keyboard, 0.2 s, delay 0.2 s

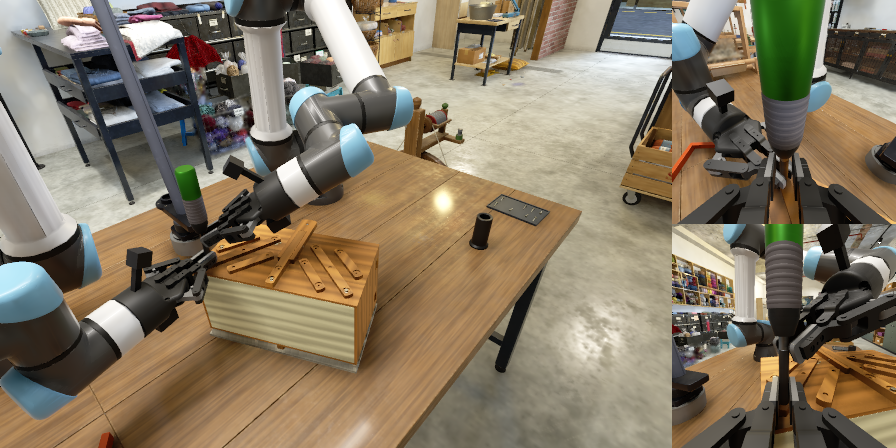R -248 428 513, 49 0 87, 87 0 -49, 9. L -217 377 532, -87 46 -16, -19 -1 98, 17. Camera 619, -1 57 82, 100 3 0

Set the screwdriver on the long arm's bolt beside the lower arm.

R> x9
